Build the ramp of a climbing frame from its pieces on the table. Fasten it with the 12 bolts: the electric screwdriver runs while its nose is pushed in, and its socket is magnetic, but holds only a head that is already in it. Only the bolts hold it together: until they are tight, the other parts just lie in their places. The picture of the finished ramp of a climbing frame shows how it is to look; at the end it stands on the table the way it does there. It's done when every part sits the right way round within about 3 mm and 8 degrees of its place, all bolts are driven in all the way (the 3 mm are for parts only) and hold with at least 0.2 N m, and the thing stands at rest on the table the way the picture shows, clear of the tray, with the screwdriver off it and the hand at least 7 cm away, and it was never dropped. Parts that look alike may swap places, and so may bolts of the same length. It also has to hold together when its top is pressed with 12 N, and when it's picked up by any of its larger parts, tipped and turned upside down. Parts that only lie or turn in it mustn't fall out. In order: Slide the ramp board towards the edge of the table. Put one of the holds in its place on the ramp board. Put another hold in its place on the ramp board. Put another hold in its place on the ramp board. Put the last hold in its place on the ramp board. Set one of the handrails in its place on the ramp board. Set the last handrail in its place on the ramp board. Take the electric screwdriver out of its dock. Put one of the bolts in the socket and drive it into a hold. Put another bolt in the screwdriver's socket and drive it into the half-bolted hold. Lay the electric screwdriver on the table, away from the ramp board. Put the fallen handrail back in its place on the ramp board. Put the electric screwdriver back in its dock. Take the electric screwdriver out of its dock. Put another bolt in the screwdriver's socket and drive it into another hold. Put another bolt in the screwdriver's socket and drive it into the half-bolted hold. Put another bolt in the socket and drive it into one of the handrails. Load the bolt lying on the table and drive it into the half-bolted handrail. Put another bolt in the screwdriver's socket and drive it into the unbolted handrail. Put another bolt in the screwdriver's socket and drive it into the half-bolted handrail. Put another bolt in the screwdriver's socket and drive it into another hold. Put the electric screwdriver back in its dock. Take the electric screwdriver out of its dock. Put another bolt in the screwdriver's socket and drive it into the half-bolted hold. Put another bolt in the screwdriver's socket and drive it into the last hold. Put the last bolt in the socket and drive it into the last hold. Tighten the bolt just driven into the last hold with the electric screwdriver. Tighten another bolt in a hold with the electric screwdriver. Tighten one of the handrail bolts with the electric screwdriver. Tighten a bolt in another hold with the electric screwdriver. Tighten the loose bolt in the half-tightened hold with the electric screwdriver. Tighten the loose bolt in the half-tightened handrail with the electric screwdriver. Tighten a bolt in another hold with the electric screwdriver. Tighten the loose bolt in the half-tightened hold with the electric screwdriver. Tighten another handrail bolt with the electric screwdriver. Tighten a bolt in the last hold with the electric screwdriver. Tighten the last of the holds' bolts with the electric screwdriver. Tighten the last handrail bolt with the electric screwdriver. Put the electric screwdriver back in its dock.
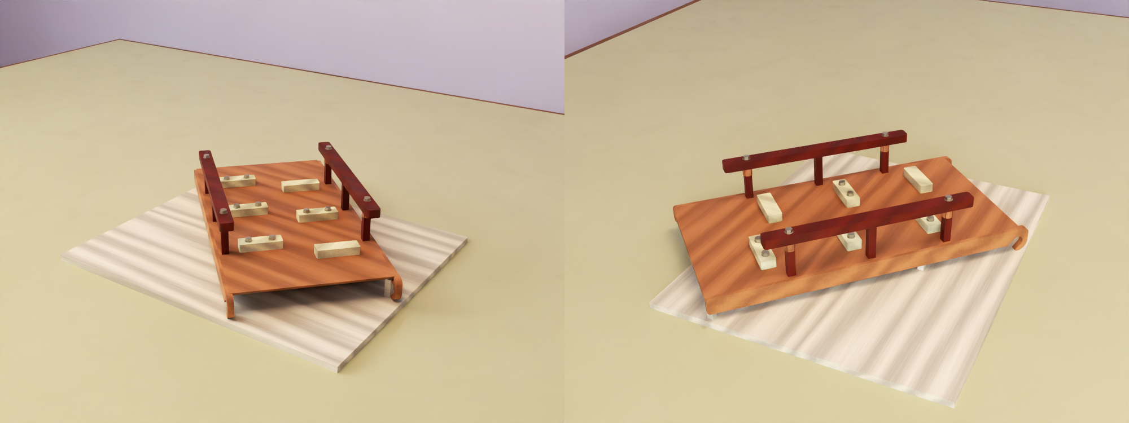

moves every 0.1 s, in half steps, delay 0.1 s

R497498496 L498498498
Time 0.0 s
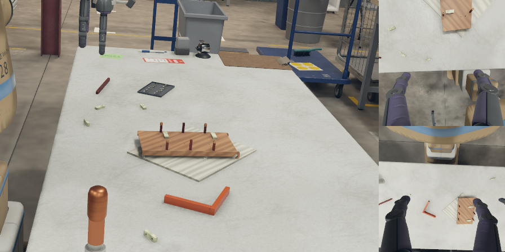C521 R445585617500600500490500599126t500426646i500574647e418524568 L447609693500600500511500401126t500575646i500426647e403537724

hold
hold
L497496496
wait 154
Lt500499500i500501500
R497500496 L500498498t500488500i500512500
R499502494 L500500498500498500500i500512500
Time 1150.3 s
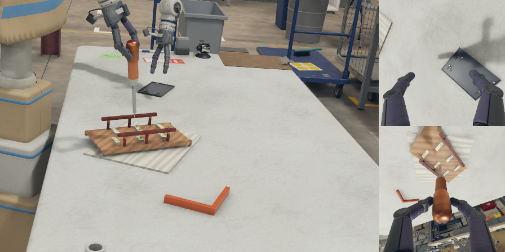C521 R470609674545589503530482594029t500476645i500522646e404539632 L486658805490593465463529588113t500565646i500435647e451576859

R494496448480478502500 L502496540530564476500e519462482
R495502460486484503500 L500496541531562480500e521456480
R496508476492490501500 L501496536530556484500
R496510491496496501500 L499496527522544490500
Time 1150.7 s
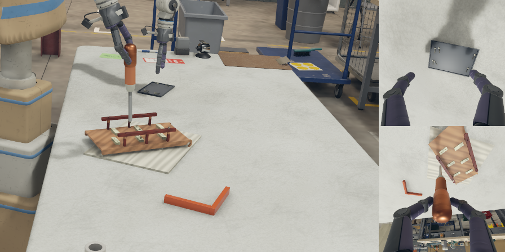C521 R469609662543590498513495599029t500476645i500522646e400539628 L488658815498600491515510598114t500566646i500435647e454569857

R496508499 L499496516513528495500
R496506501 L498496509508512499500
hold
R498498500
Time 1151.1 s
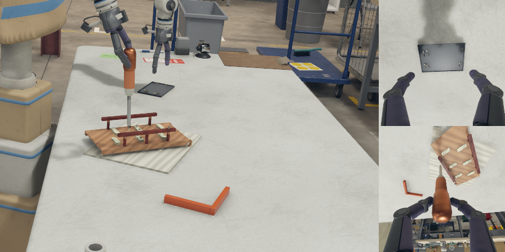C521 R469611662543590498512497599029t500476645i500522646e400540628 L488657818500600499532501595114t500566646i500435647e455567855

L498498498500500500500
hold
hold
hold
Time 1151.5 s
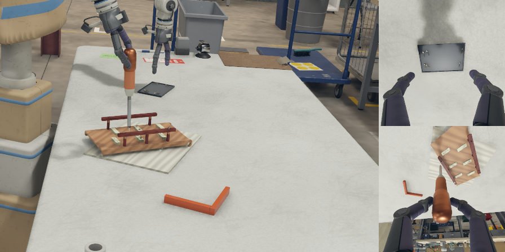C521 R469612662543590498513497599029t500476645i500522646e401541628 L488658818500600500533500595114t500566646i500435647e456567855

hold
hold
hold
hold
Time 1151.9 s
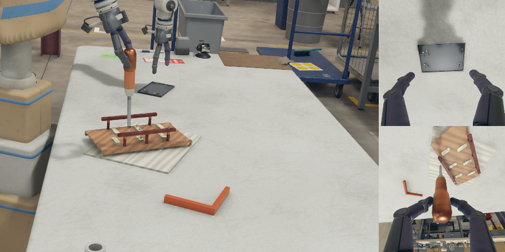C521 R469612662543590498513497599029t500476645i500522646e401541628 L488658818500600500532500595114t500566646i500435647e456567855

hold
hold
L498496500
hold
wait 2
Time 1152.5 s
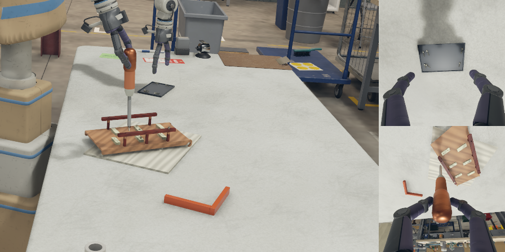C521 R469612662543590498513497599029t500476645i500522646e401541628 L488657818500600500532500595114t500566646i500435647e456567855

hold
hold
hold
hold
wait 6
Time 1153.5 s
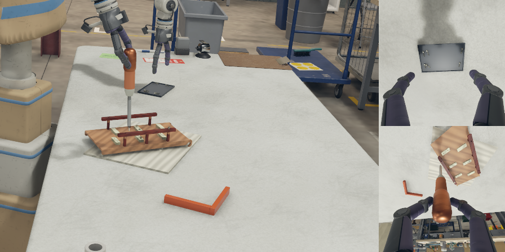C521 R469612662543590498513497599029t500476645i500522646e401541628 L488657818500600500532500595114t500566646i500435647e456567855

hold
hold
hold
hold
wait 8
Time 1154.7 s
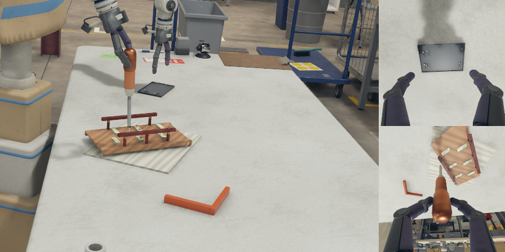C521 R469612662543590498513497599029t500476645i500522646e401541628 L488657818500600500532500595114t500566646i500435647e456567855

R496496501
R492498501
R489500504
R487500505
R485500507
